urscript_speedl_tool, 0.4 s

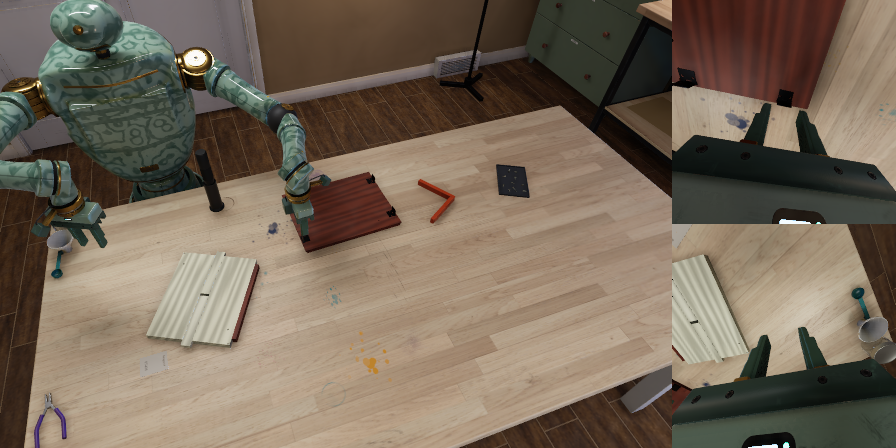R -614 843 707, 0 100 0, -99 0 12, 40. L -111 957 855, 1 100 2, 34 2 -94, 36. Base. Camera 1030, -1 74 67, 100 1 0

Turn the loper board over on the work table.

speedl(in_tool([-0.001, 0.000, 0.097, 0.00, 0.00, 0.00]), a=5) # right
rq_move(162) # right
speedl(in_tool([0.000, 0.000, 0.000, 0.00, 0.00, 0.00]), a=5) # left
rq_move(171) # left
set_base([0.000, 0.000, 0.000])
